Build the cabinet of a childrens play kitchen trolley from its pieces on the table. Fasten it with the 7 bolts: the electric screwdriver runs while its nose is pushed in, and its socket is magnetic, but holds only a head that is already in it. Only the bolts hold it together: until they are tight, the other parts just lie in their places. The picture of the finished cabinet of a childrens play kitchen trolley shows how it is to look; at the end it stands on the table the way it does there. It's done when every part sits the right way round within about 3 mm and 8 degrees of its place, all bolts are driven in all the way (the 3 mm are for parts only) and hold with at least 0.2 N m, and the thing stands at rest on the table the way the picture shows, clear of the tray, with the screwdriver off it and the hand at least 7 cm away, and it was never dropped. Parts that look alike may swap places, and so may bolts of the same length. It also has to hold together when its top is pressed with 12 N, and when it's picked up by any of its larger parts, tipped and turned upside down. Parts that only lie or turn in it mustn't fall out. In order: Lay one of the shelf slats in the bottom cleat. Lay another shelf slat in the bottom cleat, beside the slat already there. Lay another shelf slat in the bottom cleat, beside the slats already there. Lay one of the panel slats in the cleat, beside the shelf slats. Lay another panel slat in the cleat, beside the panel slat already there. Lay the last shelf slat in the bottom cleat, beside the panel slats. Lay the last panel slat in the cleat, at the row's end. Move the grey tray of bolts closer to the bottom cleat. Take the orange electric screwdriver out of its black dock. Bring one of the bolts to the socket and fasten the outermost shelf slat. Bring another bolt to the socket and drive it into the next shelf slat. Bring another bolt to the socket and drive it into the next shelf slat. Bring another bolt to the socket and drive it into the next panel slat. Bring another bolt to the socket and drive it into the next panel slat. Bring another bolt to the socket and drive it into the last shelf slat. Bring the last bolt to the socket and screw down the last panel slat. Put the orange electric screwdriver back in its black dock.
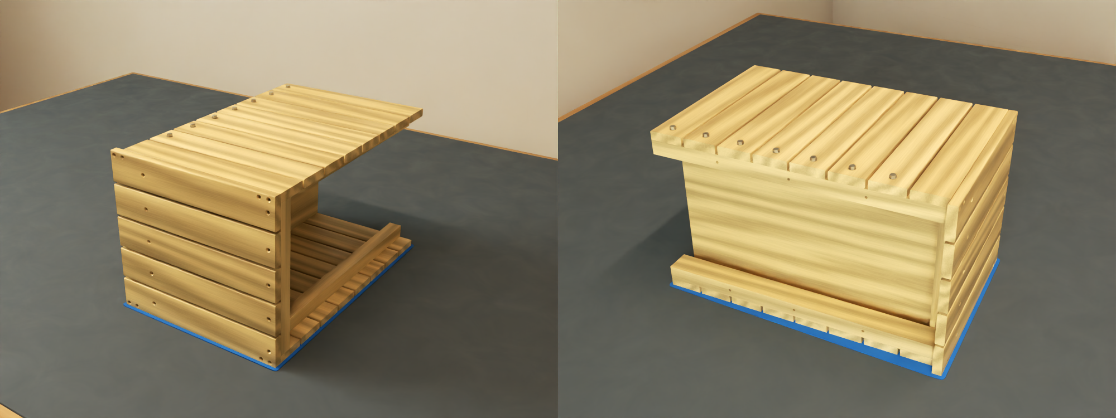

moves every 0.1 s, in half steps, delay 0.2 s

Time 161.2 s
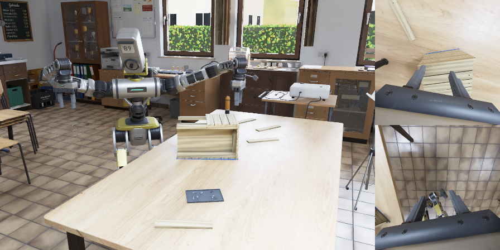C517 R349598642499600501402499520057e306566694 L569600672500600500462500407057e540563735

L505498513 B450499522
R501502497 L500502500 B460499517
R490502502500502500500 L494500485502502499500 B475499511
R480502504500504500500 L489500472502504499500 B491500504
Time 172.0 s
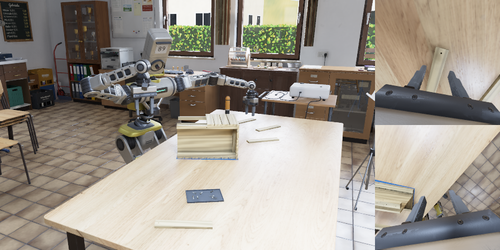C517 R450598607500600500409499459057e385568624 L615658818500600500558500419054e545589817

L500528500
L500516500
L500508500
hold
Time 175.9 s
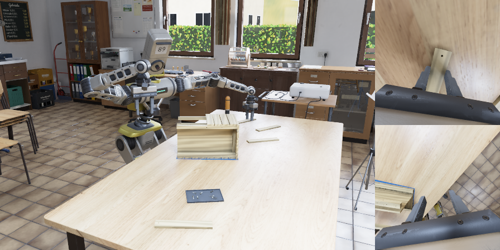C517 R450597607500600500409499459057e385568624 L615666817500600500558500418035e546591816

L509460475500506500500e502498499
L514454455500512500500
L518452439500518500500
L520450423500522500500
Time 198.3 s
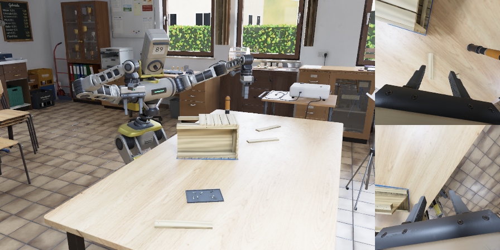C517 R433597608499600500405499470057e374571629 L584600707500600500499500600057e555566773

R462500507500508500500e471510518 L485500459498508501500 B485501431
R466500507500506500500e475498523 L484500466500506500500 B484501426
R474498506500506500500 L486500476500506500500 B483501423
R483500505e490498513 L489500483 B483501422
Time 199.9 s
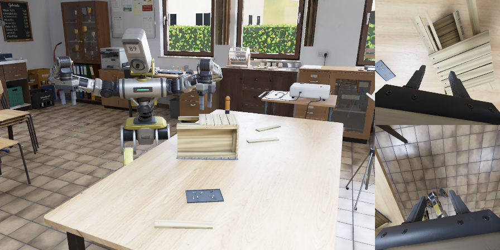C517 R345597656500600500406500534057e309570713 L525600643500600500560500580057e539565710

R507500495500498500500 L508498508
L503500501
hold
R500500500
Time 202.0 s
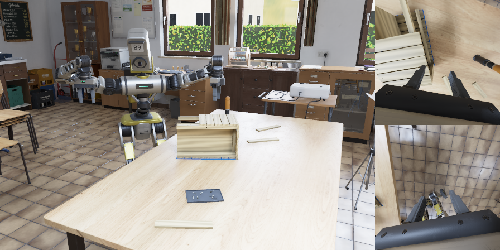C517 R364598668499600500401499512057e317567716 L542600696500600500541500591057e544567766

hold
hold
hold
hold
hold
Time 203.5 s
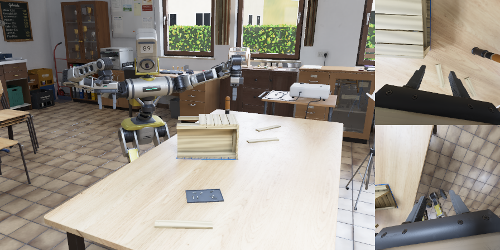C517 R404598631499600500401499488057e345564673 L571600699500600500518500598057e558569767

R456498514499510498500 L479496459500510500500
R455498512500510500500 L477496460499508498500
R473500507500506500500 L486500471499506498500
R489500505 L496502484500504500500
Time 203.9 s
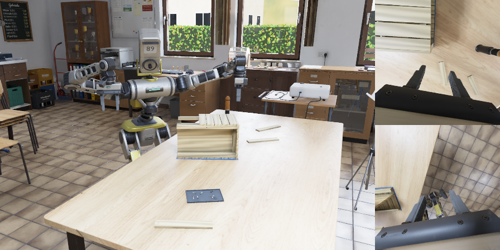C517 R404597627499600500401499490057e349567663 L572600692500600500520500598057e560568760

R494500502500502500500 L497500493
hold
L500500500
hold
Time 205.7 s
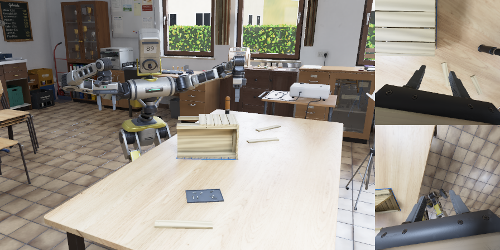C517 R401597628499600500400499492057e346569665 L571600689500600500522500598057e559567757

L533530543500488500500
L543540556500484500500
L546544565500482500500
L550546568500480500500
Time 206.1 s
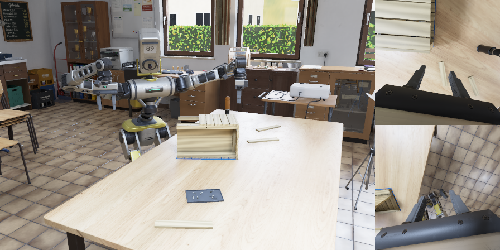C517 R401597628499600500400499492057e346569665 L575604695500600500516500599057e561570762

L552546567500480500500
L552548569500480500500
L552548574500480500500
L552548574500480500500
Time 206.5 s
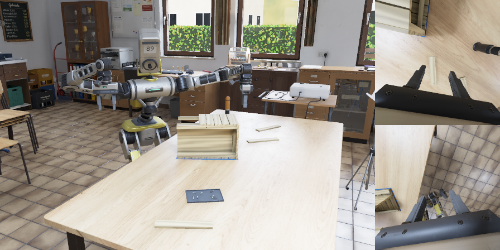C517 R401597628499600500400499492057e346569665 L586614709500600500502500600057e563577775

L554548573500480500500
L555546570500480500500
L555546570500480500500
L552546569502480499500
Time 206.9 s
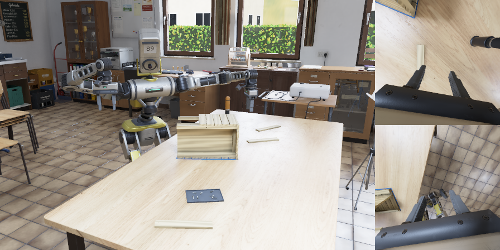C517 R401597628499600500400499492057e346569665 L597624725500600499487501599057e563583787

L550546568502480499500
L551546566500480500500
L553546565500480500500
L552546567500480500500
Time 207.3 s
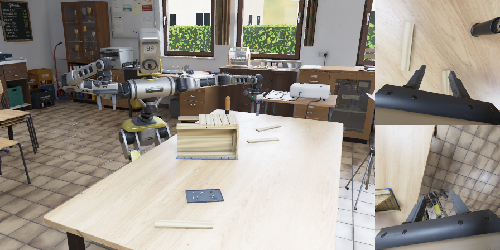C517 R401597628499600500400499492057e346569665 L609634740500600500472500596057e562587794

L552544569500480500500
L548540565499482498500
L541538552499484498500
L531530539502488499500
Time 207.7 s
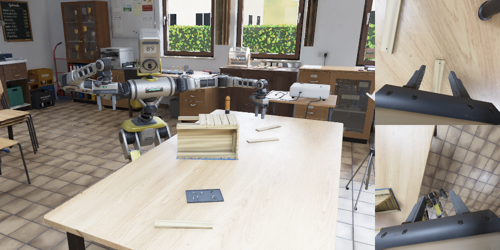C517 R401597628499600500400499492057e346569665 L620644755499600500458500591057e561590796

L522518528502492499500
L513508516
L504502505499498498500
hold
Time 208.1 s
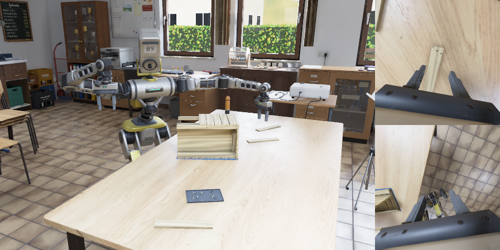C517 R401597627499600500400499492057e346569665 L627651764500600500449500586057e562590793

hold
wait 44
L501498497
L501490491
L499476481
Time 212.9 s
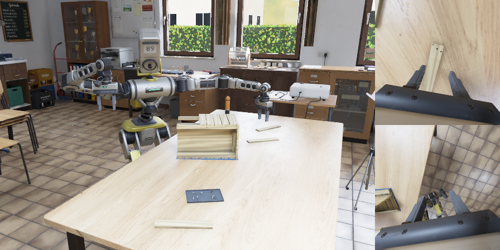C517 R401597628499600500400499492057e346569665 L628651764500600500449500586057e562591794

L495458467500498500500
L491444456
L488432444501498502500
L486426439501496502500
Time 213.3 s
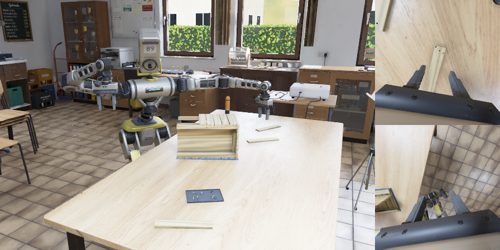C517 R401597628499600500400499492057e346569665 L628646760500600500448501586057e562589792

L482426434500496500500
L476430432500496500500
L473432429
L470434428500496500500
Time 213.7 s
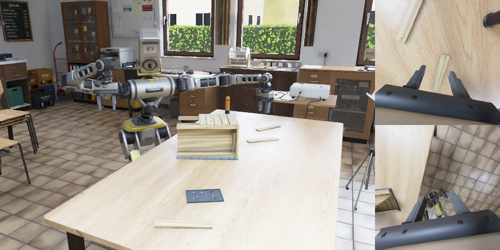C517 R401597627499600500400499492057e346569665 L624630747500600500446500584057e564585785

L468434433500496500500
L466434438500496500500
L464432444501496502500
L461436447501496502500
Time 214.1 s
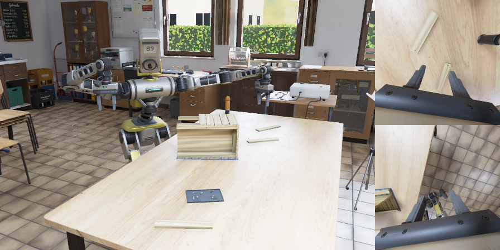C517 R401597628499600500400499492057e346569665 L618616732500600500444500583057e564580777

L457450453500496500500e493472477
L458466461500496500500
L467480472498496501500
L478492483
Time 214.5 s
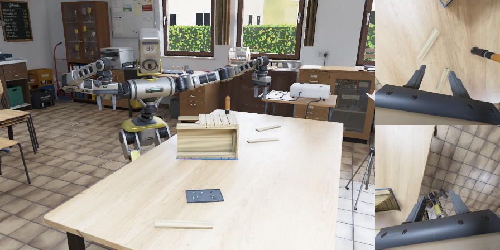C517 R401598627499600500400499492057e346569665 L609603721500600500441500581057e563573769

L491498493500498500500
hold
hold
hold
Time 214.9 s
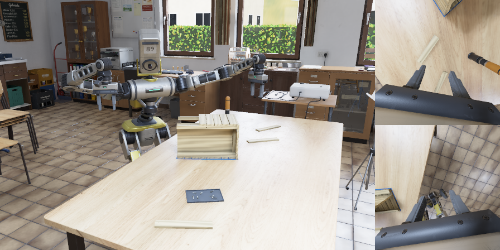C517 R401597628499600500400499492057e346569665 L604600717500600500439500580057e562572769

hold
R496500502 L498502496 B500500495
R488500503500502500500 L497500486500504500500 B499500486
R476500505500506500500 L492500469500506500500 B498500476
R465500510500508500500 L486498456500508500500 B498500466
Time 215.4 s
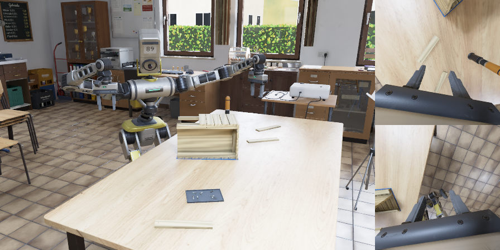C517 R401597628499600500400499493057e346569666 L604600716500600500440500580057e562572768

R460500514500508500500 L483500449500508500500 B497500456
R461500516500508500500 L481500449500508500500 B497500447
R464500517500510500500e479514522 L478500453500508500500 B496500439
R470500517500508500500e482504525 L479500459500508500500 B496500433
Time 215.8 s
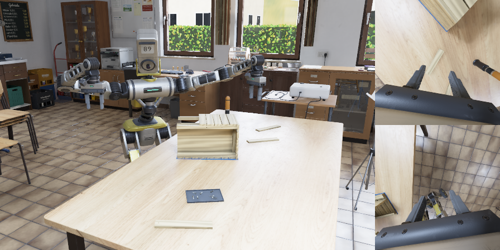C517 R382597635499600500400499508057e333572679 L596600692499600500452500588057e561571749

R474500515500506500500e487500525 L481500465500508500500 B496501428
R478500515500506500500e489500522 L482498473499506498500 B495501424
R484500513 L485500478499504498500 B495500421
R487500512501502502500e497496514 L485498485500504500500 B495500420
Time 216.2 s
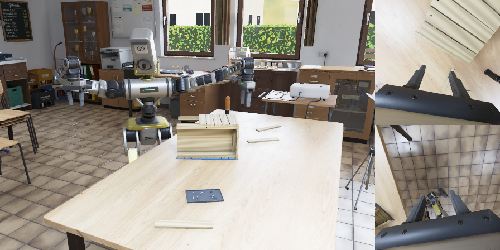C517 R352597654500600500406500533057e316574708 L574600655499600500476499597057e552570719

R492500508 L489500489 B495500420
R499498503500502500500 B495501422
R502498499 L504500505 B496501425
R505500491500498500500 L511500506498498501500 B496500430
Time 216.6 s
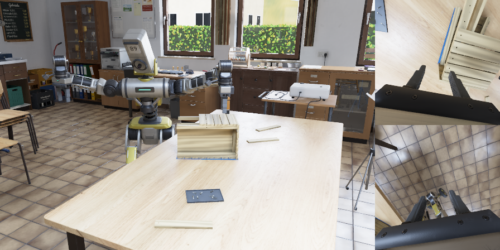C517 R327597682499600500417499556057e306574744 L541600624499600501503499600057e535569691

R507500486e500498485 L517500510498496501500 B496500436
R510500483500496500500e497502477 L523500514500496500500 B496500443
R512500478502494499500 L530500516500494500500 B497500450
R512500471500492500500e500490474 L537502515500494500500 B498500459
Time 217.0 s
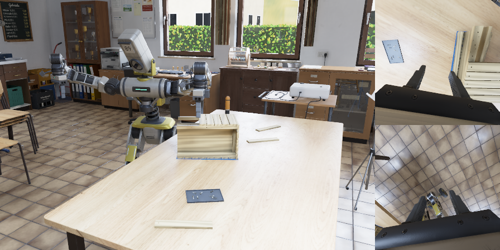C517 R314597707500600500431500572057e306574772 L512600608499600500523500597057e521569675

R512500467500492500500 L542500517500492500500 B499500469
R515500463500492500500 L549500519500492500500 B499500480
R518498460500492500500e499484466 L551500520500490500500 B499500490
R516500461500492500500 L552502522500490500500
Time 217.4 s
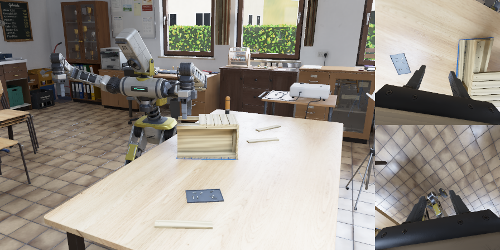C517 R310598718500600500437500577057e308572784 L499600603500600500531500595057e516570668

R512502467500492500500 L543500519500492500500
R509500479 L528500515
R504500490498498501500 L514498507500498500500
R502500495 L505500502
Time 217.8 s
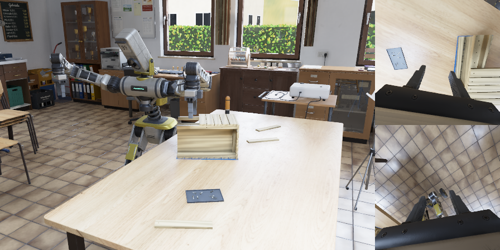C517 R313598713500600501433499574057e308569779 L507600606500600500526500597057e523572671

R501500497500498500500
R500500500
hold
hold
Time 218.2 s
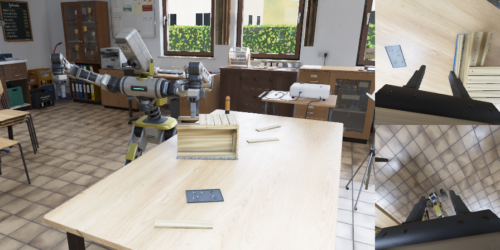C517 R313597711500600500432500573057e308568778 L509600607500600500525500597057e524572672

hold
B499500500
B492500499
R499500503 L497500499 B481500497
R499498507 L496498502 B468500496
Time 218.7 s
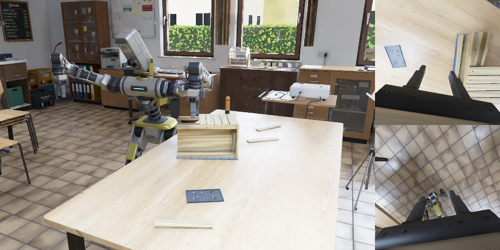C517 R313598711500600500432500573057e309568778 L509600607500600500525500597057e524572672

R499498509 L494498500 B456500495
R499498507500502500500 L493498499500502500500 B447500493
R499498507 L495498498 B441501492
R498500505 L496498500 B437501492
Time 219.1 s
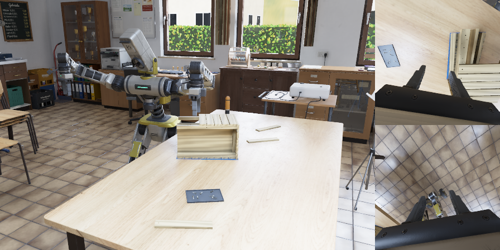C517 R318598728500600501433499574057e313569792 L512600620500600500527500596057e527572682

L497500499 B437500492
R501500502 B439500492
B444500493
L502502499 B452501494
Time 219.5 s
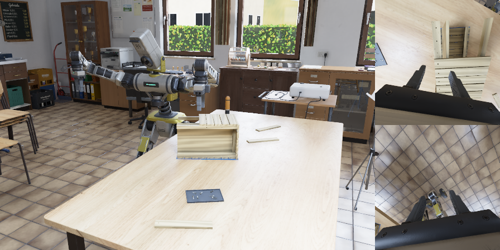C517 R328597756500600501436500576057e325569820 L518600643500600500530500596057e535572704

R500500496 L504502500 B463501495
R501502493 L504502500 B474500496
R501502491 L504500500 B487500498
R501502493500498500500 L505500502500498500500
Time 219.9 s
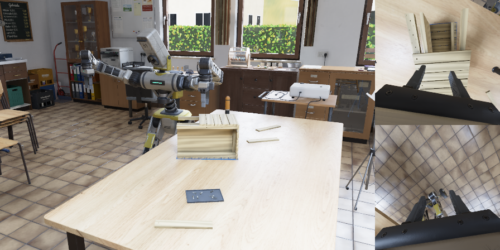C517 R336597776500600500437500578057e334569841 L524600659500600500531500595057e542572722

R501500491 L506502500
R501500493 L506502500
hold
hold
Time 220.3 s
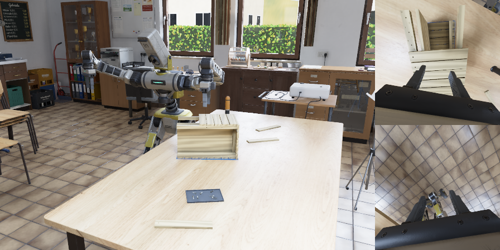C517 R337598776500600501436499577057e336568844 L526600661500600500531500595057e545572725

hold
hold
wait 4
R501500497 L505500502 B499500506
R505500487500496500500 L518500508500496500500 B496500518
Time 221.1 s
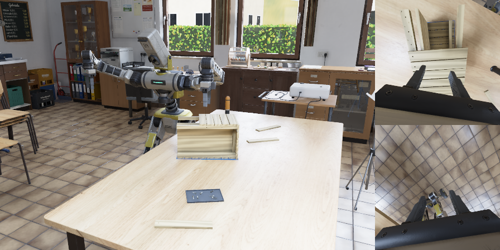C517 R337598776500600500436500577057e336568843 L526600661500600500531500595057e545572725

R513500469500492500500 L542500517500492500500 B493500533
R523498456500490500500 L559500528500490500500 B489500546
R528500452500488500500 L563500532500488500500 B487499557
R526500457500490500500 L558500535500488500500 B485499565
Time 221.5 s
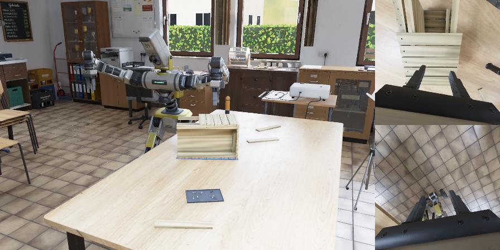C517 R343598765500600500429500570057e336567836 L544600671500600500521500598057e553573733

R522500465500492500500 L545500531500492500500 B484499571
R520500475498492501500 L532500526501494502500e519500525 B483499573
R512500487 L518500517 B484499571
R501500497 L502498504 B485499566
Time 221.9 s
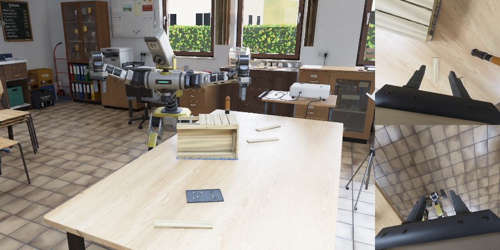C517 R366598741500600501412499548057e341563809 L584600705500600500493500600057e577576765

R490500506500502500500 L489500489499502498500 B487499558
R481500517500506500500 L479500476499504498500 B490499547
R471500523500508500500 L470498463502508499500 B493500534
R461502527500510500500 L463498448502510499500 B496500520
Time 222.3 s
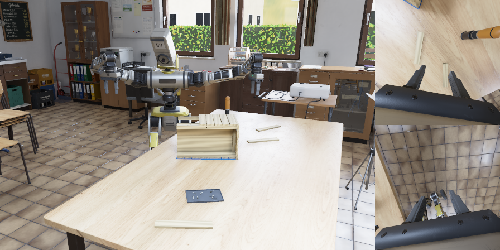C517 R385597730499600500405499530057e349562791 L606600736500600499474501597057e589575797

R456502531500512500500 L459500441500512500500
R458500530500512500500 L458500446500512500500
R467500524502508499500 L467500457500508500500
R483500516500504500500 L484502476500504500500
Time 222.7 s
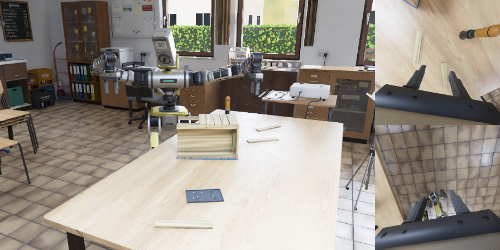C517 R382598734499600500406500533057e347566791 L603600734500600500477500597057e587572800

R494498507500502500500 L494502492
hold
hold
hold
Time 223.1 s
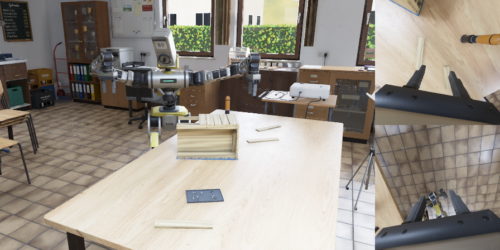C517 R378597737500600500407500536057e344569795 L600600729500600500480500598057e585571794

L499498498
R498500501
R500500500 L500500500
hold
L501502502
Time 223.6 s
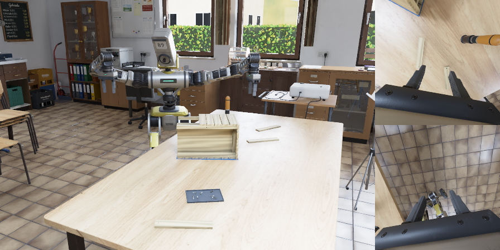C517 R378597737500600501407500536057e344569795 L600600729500600500480500598057e584571794

hold
hold
hold
hold
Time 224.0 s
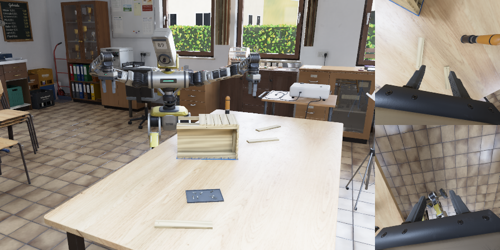C517 R378597737500600500407500536057e344568795 L600600729500600500480500598057e585571794

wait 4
L503502501
L507508506500498500500
L513520516500496500500
L522536528500492500500
L532550536500488500500
L537560543500486500500
